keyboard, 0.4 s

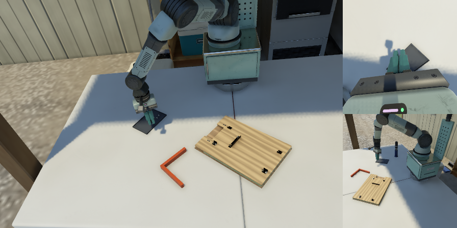R -230 828 887, 7 99 -9, -97 5 -22, 6. Camera 1654, -11 67 74, 99 16 0

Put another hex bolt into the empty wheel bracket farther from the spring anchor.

> d67 r17 s31 k8 q31 l4 z5
